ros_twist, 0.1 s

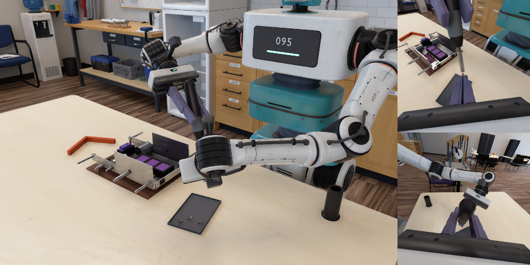R 432 -66 271, 22 84 -50, 97 -25 0, 30. L 450 -21 125, -54 -52 -66, -77 62 14, 2. Base. Camera 990 442 577, -67 -61 -42, -67 74 -1

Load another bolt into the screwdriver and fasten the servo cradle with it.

right_twist: {linear: {x: 0.000, y: 0.000, z: 0.000}, angular: {x: 0.00, y: 0.00, z: 0.00}}
right_gripper: {position: 0.000}
left_twist: {linear: {x: 0.004, y: 0.006, z: 0.006}, angular: {x: 0.00, y: 0.00, z: 0.00}}
left_gripper: {position: 0.000}
cmd_vel: {linear: {x: 0.000, y: 0.000}, angular: {z: 0.00}}
